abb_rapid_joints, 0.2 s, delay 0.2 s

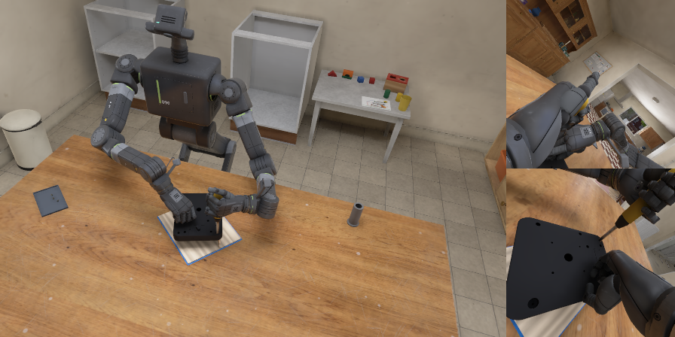R joints 64 -5 -66 71 59 -64 -11, 468 196 79, 0 1 -100, 25 97 1, 4, tips 17 33 106, 18 61 108, 6 44 74, -10 40 66, -21 39 59. L joints 24 32 11 82 125 -76 15, 484 282 267, -20 -97 16, -97 18 -14, 0, tips 71 -92 79, 22 -36 71, 6 -30 63, -11 -26 60, -29 -45 74. Torso joints 264. Base. Camera 1317 625 1126, -75 -17 -65, -28 96 7
T_ROB_R: MoveAbsJ [63.5,-4.8,-66.4,70.7,59.2,-64.3,-11.4], vmax, fine, tool0;
T_ROB_R: g_MoveTo 4.3;
T_ROB_R: Set_thumb [17.0,32.9,106.4];
T_ROB_R: Set_index [18.3,60.6,107.9];
T_ROB_R: Set_middle [6.4,43.8,74.0];
T_ROB_R: Set_ring [-9.5,39.8,65.7];
T_ROB_R: Set_little [-21.0,39.0,59.4];
T_ROB_L: MoveAbsJ [23.7,32.3,11.5,81.8,125.1,-76.0,15.1], vmax, fine, tool0;
T_ROB_L: g_MoveTo 0.0;
T_ROB_L: Set_thumb [70.5,-92.5,78.5];
T_ROB_L: Set_index [21.6,-35.6,70.6];
T_ROB_L: Set_middle [5.8,-29.5,62.7];
T_ROB_L: Set_ring [-10.8,-26.2,59.7];
T_ROB_L: Set_little [-28.8,-44.9,74.1];
Set_torso [264.1];
Set_base [0.0,0.0,0.0];

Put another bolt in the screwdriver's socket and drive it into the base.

T_ROB_R: MoveAbsJ [63.5,-4.8,-66.4,70.6,59.2,-64.3,-11.5], vmax, fine, tool0;
T_ROB_R: Set_thumb [17.5,33.1,106.6];
T_ROB_R: Set_index [18.1,61.2,108.6];
T_ROB_R: Set_middle [6.3,44.1,73.5];
T_ROB_R: Set_ring [-9.5,39.9,65.2];
T_ROB_R: Set_little [-20.8,39.0,59.4];
T_ROB_L: MoveAbsJ [23.9,32.7,11.4,81.2,124.9,-76.4,14.7], vmax, fine, tool0;
T_ROB_L: g_MoveTo 0.5;
T_ROB_L: Set_thumb [64.1,-96.1,79.8];
T_ROB_L: Set_index [21.5,-36.5,64.2];
T_ROB_L: Set_middle [5.5,-32.7,57.5];
T_ROB_L: Set_ring [-10.9,-28.9,53.1];
T_ROB_L: Set_little [-28.8,-43.8,71.9];
